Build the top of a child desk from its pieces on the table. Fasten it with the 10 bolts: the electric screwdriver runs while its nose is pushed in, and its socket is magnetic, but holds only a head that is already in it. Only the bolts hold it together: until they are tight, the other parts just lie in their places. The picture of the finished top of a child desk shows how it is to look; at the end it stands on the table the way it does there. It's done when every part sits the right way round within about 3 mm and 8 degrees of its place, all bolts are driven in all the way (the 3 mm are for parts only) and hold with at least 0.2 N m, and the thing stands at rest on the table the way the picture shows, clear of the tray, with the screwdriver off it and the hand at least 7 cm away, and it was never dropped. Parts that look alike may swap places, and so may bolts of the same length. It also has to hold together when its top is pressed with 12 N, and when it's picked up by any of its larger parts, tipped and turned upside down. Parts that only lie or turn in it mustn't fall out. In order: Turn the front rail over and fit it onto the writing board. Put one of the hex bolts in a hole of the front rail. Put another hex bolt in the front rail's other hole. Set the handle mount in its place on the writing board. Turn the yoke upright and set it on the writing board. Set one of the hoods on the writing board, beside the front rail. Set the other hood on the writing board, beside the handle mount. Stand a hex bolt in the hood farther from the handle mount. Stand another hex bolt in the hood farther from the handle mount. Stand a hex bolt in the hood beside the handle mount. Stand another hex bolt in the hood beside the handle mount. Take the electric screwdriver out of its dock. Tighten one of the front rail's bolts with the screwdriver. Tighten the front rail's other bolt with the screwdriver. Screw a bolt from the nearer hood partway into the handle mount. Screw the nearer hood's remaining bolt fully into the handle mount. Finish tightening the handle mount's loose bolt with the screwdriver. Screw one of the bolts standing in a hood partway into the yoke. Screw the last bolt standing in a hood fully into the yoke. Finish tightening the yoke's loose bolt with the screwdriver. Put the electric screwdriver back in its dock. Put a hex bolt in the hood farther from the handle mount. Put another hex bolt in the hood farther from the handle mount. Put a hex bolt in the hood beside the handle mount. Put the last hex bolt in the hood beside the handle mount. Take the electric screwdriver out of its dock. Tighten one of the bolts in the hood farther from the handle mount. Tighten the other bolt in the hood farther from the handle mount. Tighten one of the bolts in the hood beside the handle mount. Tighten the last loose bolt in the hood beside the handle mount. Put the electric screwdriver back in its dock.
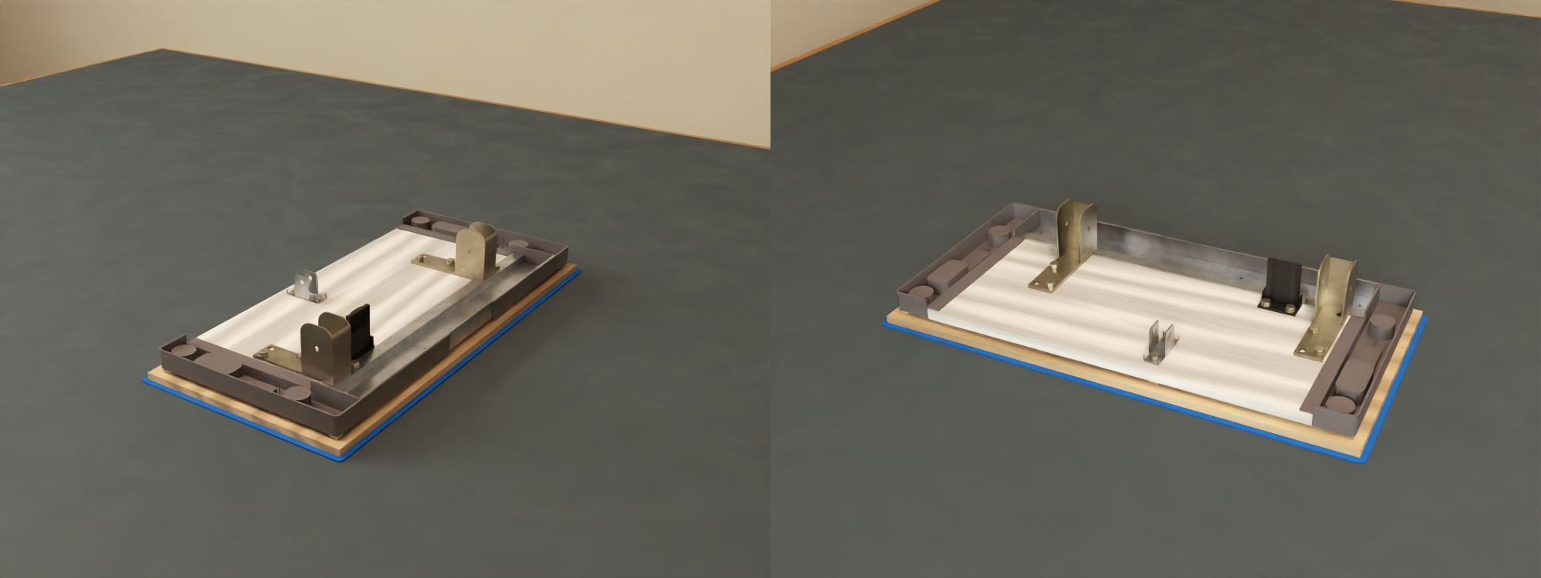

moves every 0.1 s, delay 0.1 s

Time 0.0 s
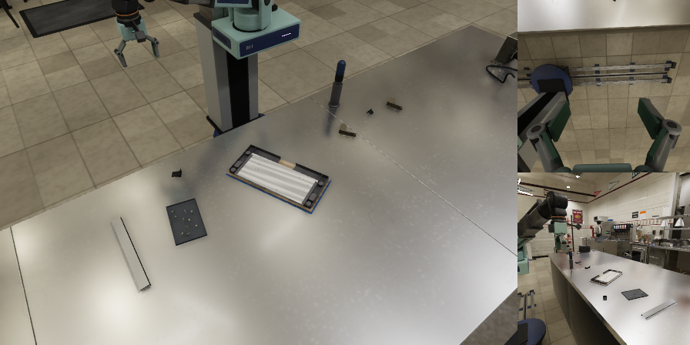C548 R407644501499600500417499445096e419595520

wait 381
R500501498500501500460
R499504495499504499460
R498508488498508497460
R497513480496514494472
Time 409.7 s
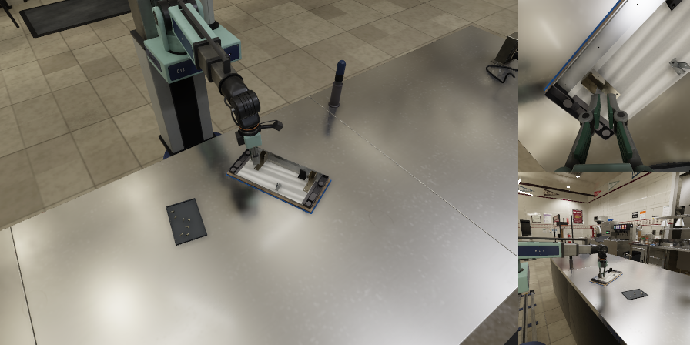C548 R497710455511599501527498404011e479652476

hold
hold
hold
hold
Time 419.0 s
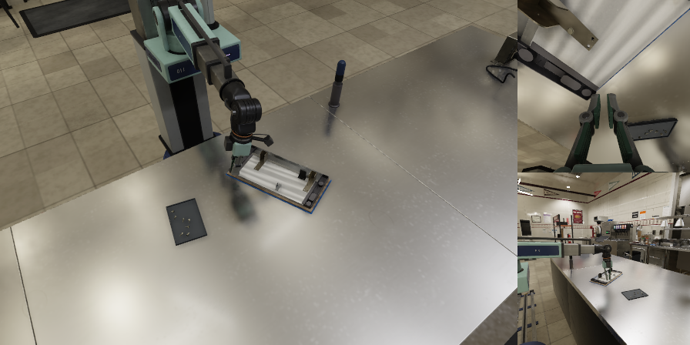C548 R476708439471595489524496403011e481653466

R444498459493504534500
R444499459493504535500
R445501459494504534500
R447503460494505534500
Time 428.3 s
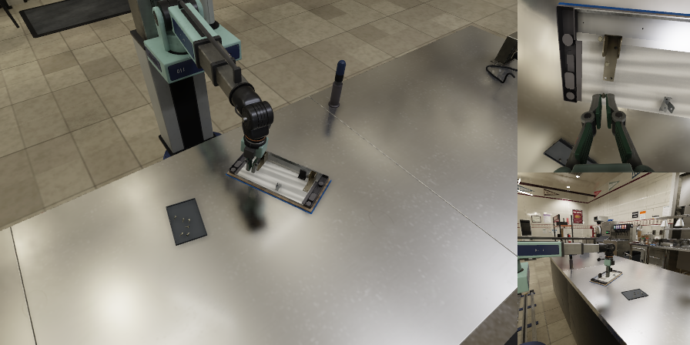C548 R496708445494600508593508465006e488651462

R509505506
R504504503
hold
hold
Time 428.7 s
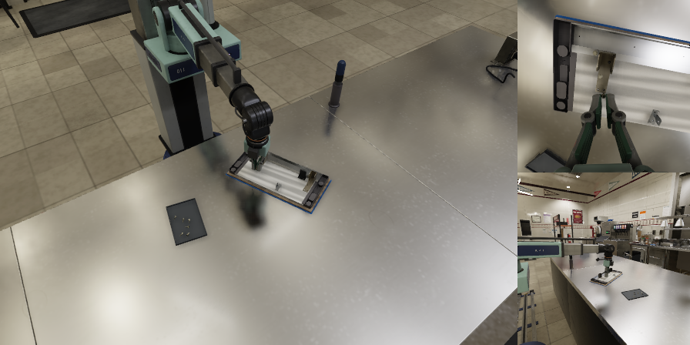C548 R499710447498600510595505468006e488652463

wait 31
R500502500
R500504501
R500505501
R500505501
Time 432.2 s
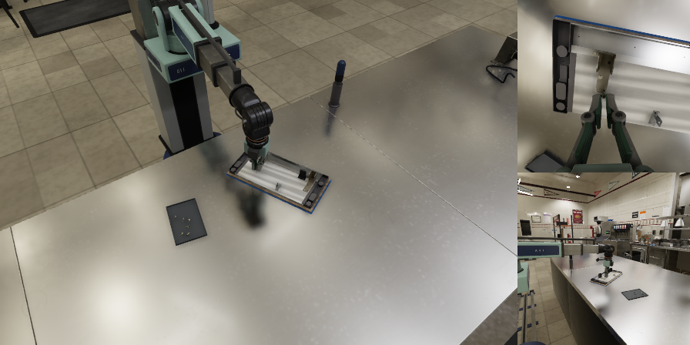C548 R498711447498600510595505468006e488653463

R500504500
R500503500
hold
hold
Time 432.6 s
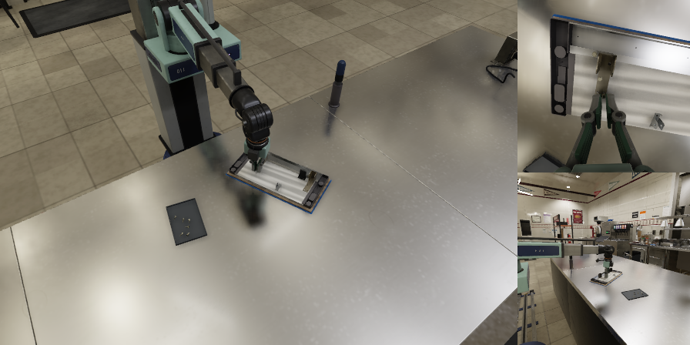C548 R498712447498600510595505468006e488654463

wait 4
R500500500501500499500
R500500500502500499500
hold
hold
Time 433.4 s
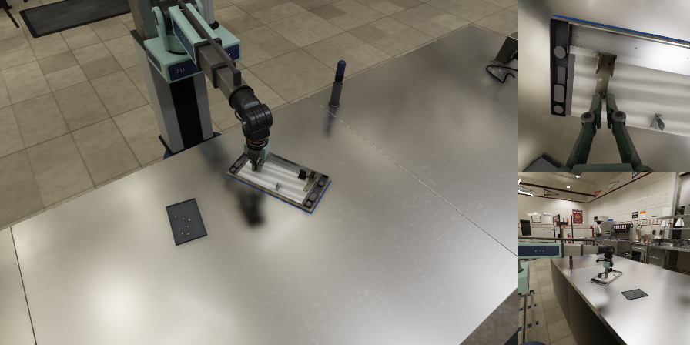C548 R498712447499599511595504468006e488654462

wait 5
R500501500
R500503500
R500505500
R500505500
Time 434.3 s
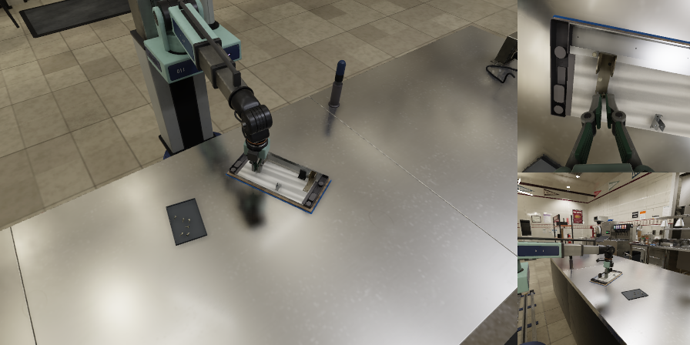C548 R498712447499599511595504468006e488654462

hold
hold
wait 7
R500500500500500500504
hold
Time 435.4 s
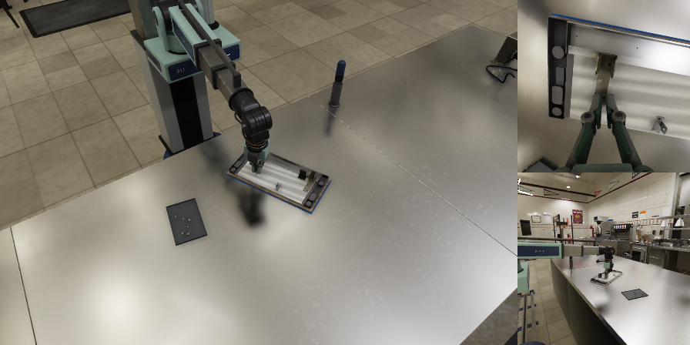C548 R498713447499599511595504468006e488655462

hold
hold
hold
R500499500
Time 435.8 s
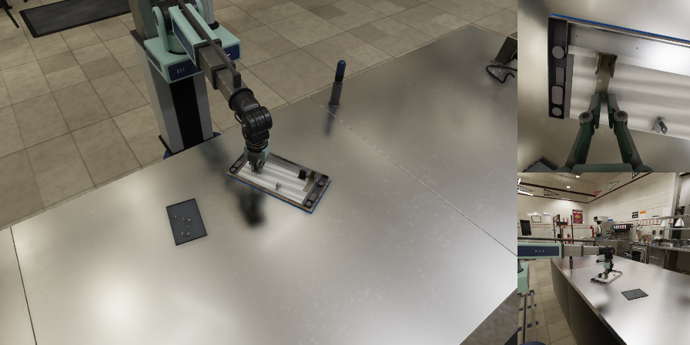C548 R498713447499599511595504468011e488655462

R500496499
R500493499
R499492498
R499492499
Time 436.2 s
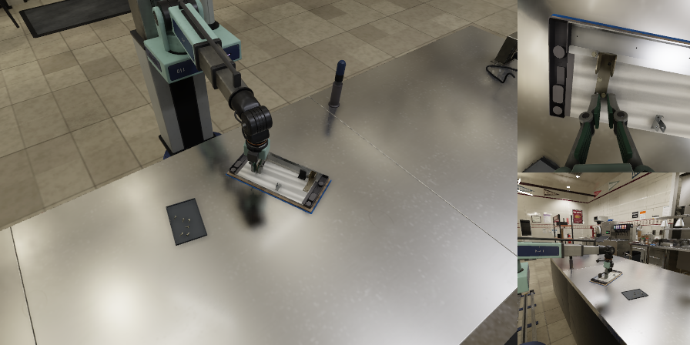C548 R498712447499599511595504468010e488654462

R499494499
hold
hold
hold
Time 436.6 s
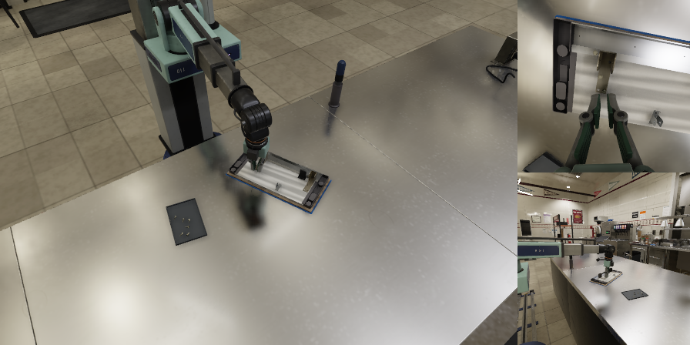C548 R498710446499599511595504468011e487652462

hold
hold
hold
hold
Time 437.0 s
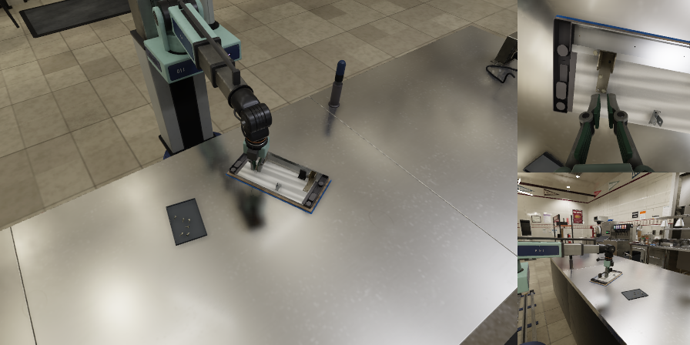C548 R498710446499599511595504468011e487652462

hold
hold
hold
hold
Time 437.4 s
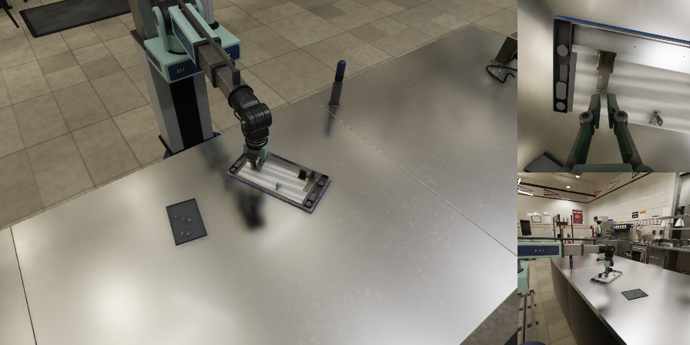C548 R498710446499599511595504468010e487652462

hold
hold
hold
hold
